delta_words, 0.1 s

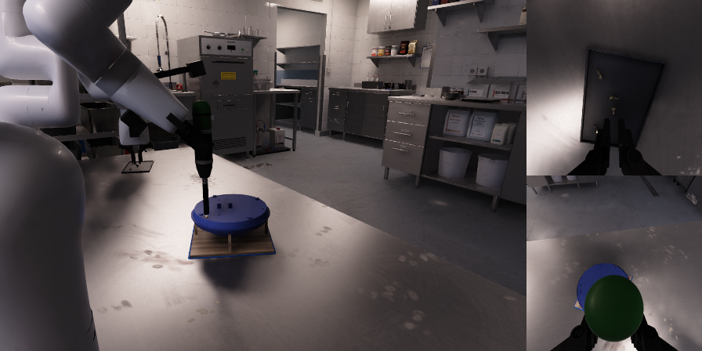R -121 114 575, 64 70 30, 42 1 -91, 33. L -469 296 1157, 0 100 -3, 92 1 38, 10. Camera 343, 0 30 95, 100 -1 0

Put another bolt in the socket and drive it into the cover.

R up 9 tipaway 0 close 33 L right 0
